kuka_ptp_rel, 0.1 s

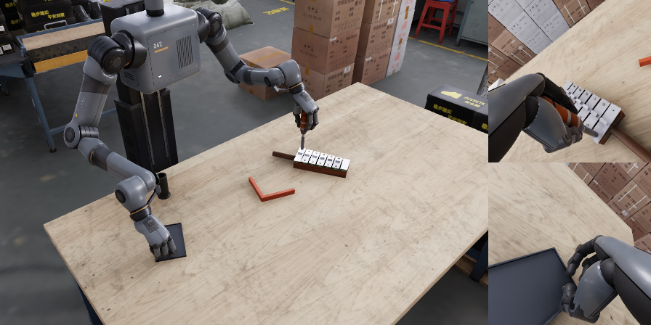R joints -12 30 -1 102 24 -53 10, 486 -416 17, 0 -1 -100, 100 -7 0, 3, tips 17 32 107, 25 60 109, 6 44 75, -13 41 67. L joints -3 32 -8 123 20 -78 23, 508 296 154, -3 1 -100, -100 0 3, 21, tips 17 -26 123, 25 -63 125, 6 -65 125, -14 -43 56. Torso joints 704. Base. Camera 1246 -891 991, -53 60 -59, 75 66 -1

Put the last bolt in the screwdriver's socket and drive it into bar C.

R: PTP_REL {A1 0.84, A2 3.60, A3 -0.67, A4 -1.05, A5 7.88, A6 0.62, A7 -7.31}
L: GRIP(6.1)
